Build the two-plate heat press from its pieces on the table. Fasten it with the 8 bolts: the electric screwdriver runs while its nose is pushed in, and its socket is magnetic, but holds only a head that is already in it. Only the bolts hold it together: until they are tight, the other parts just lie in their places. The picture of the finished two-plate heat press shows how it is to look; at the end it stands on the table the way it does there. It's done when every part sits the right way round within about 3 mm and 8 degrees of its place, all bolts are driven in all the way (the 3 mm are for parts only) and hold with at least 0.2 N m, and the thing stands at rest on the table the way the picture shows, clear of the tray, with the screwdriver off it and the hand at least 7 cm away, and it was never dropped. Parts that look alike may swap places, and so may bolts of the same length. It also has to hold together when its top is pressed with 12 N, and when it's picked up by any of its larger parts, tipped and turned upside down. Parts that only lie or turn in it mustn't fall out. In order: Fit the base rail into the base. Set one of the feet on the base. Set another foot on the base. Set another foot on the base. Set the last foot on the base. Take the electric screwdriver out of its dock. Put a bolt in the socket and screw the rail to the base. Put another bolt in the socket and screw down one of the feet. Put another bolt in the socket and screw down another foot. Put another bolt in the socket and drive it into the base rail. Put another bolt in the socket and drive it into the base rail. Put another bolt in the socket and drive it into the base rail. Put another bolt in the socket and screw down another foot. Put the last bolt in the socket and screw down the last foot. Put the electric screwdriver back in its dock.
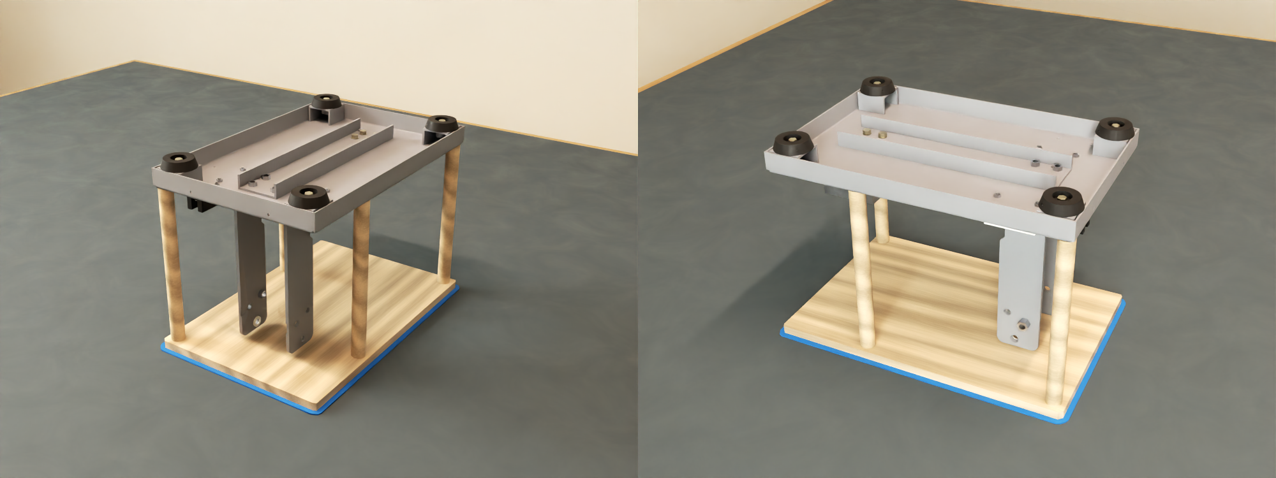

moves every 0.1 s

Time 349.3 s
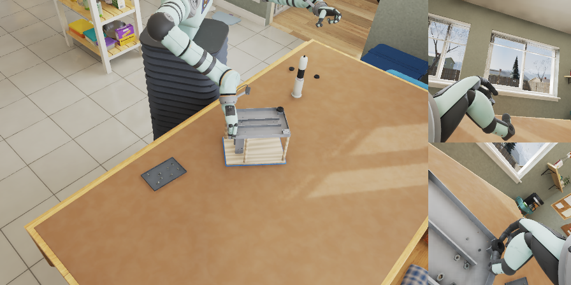C546 R515744499502600493506493400014t513520590i514557591m505536558e455656534 L615696611477535409421547538028t513489591i513433591m505463562e563709716

R497499504
R496499503
R496499501
R496500499
R498500499
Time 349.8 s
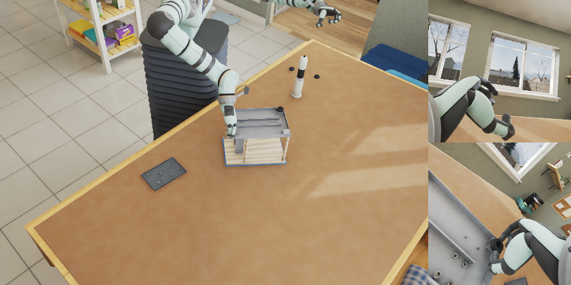C546 R515744499502600494506493400013t514520590i515556591m505536558e454655534 L615696611477535409420547538028t513489591i513433591m505463562e563709716

R500499499
R502499500
hold
R502500501
R502500502
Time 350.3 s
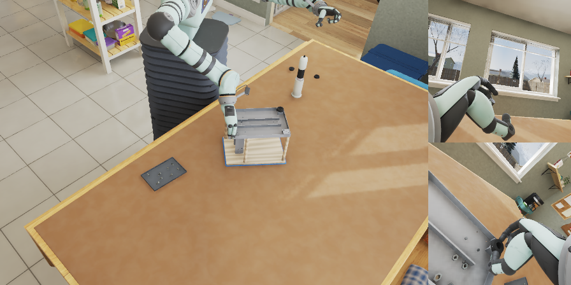C546 R515744499502600494506493400013t513520590i515555591m505536558e454656534 L615696611477535409421547538028t513489591i513433591m505463562e563709716

R501499503
R500499503
R499500502t501501500
hold
R499500501
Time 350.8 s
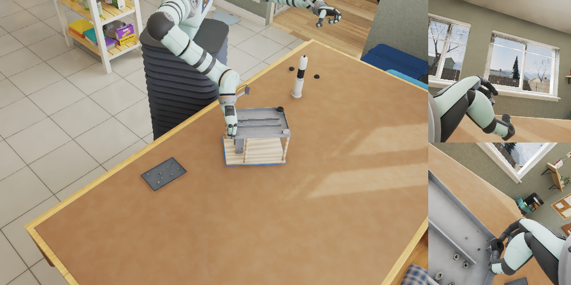C546 R515744499502600493506493400013t514520590i514556591m505536558e454656534 L615696611477535409420547538028t513489591i513433591m505463562e563709716

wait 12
Ri500499500
Ri500499500
R499499501t500499500i500501500
Rt500498500i500502500
Rt500497500i500503500
Rt499496500i499504500
